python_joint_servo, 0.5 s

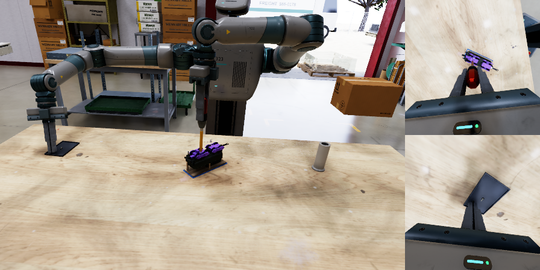R joints 72 88 -82 83 -80 62 154, 531 -702 18, 33 11 -94, -31 95 0, 2. L joints 111 1 -97 79 112 -88 -28, 585 -110 221, 0 0 -100, -97 25 0, 30. Torso joints 572. Base. Camera 1369 -67 527, -90 -4 -44, -7 100 4
right.servo_j([1.263, 1.540, -1.423, 1.455, -1.405, 1.088, 2.690])
right.gripper.move(0.002)
left.servo_j([1.945, 0.016, -1.691, 1.374, 1.957, -1.536, -0.493])
left.gripper.move(0.030)
torso.move(0.572)
base.move(0.000, 0.000, 0.000)

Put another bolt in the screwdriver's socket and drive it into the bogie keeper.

right.servo_j([1.262, 1.540, -1.423, 1.455, -1.405, 1.087, 2.690])
right.gripper.move(0.004)
left.servo_j([1.940, 0.014, -1.693, 1.375, 1.953, -1.533, -0.492])
left.gripper.move(0.020)
